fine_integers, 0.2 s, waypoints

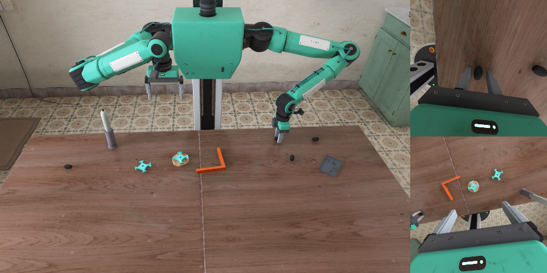R 474 -163 361, 0 0 -100, 0 -100 0, 110. L 326 354 19, -1 0 -100, 100 6 -1, 38. Base. Camera 1443 -4 989, -76 -1 -65, 0 100 0
47372,-16335,36060,31390,6,-8,11000,32614,35399,1926,-21478,-22899,101,3753,0,0,0

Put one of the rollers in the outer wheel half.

47380,-16329,36059,31397,6,-7,11000,32593,35456,1934,-21442,-22859,12,953,11,27,-2
